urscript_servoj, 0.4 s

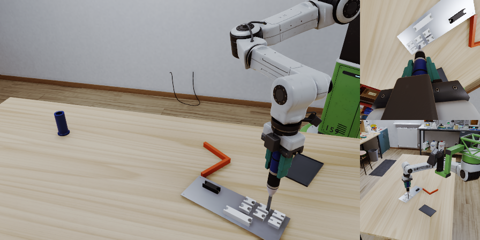R joints 24 77 -92 97 77 -90 84, 870 171 176, 1 0 -100, -19 -98 0, 33. Torso joints 449. Base. Camera 1478 479 721, -56 -64 -53, -75 66 0
servoj([0.4247, 1.3498, -1.5973, 1.6954, 1.3392, -1.5668, 1.4660])
rq_move(166)
set_torso([0.449])
set_base([0.000, 0.000, 0.0000])

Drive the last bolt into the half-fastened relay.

servoj([0.4236, 1.3445, -1.6009, 1.6908, 1.3371, -1.5629, 1.4646])
rq_move(215)
